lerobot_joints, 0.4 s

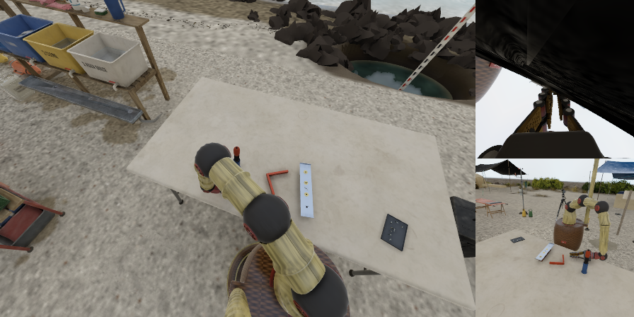R joints -49 63 21 84 -42 85 -38, 406 149 24, 4 -97 -23, 86 15 -49, 9. Torso joints 238. Base. Camera 46 209 955, 52 8 -85, 16 -99 0
{"j1.pos": -48.8, "j2.pos": 63.5, "j3.pos": 21.0, "j4.pos": 83.9, "j5.pos": -42.4, "j6.pos": 84.9, "j7.pos": -37.9, "grip.pos": 7, "t1.pos": 238.3, "forward.pos": 0.0, "left.pos": 0.0, "turn_left.pos": 0.0}

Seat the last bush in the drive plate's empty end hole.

{"j1.pos": -48.9, "j2.pos": 63.8, "j3.pos": 21.0, "j4.pos": 83.5, "j5.pos": -42.4, "j6.pos": 84.8, "j7.pos": -37.9, "grip.pos": 6, "t1.pos": 238.3, "forward.pos": 0.0, "left.pos": 0.0, "turn_left.pos": 0.0}
